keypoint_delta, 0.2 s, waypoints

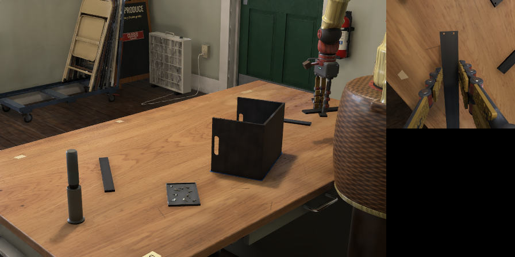R 502 636 2024, -1 100 1, -30 -1 95, 30. Base. Camera 778, 0 34 94, 100 -1 0

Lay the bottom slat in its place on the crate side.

R499400491499499508505501488
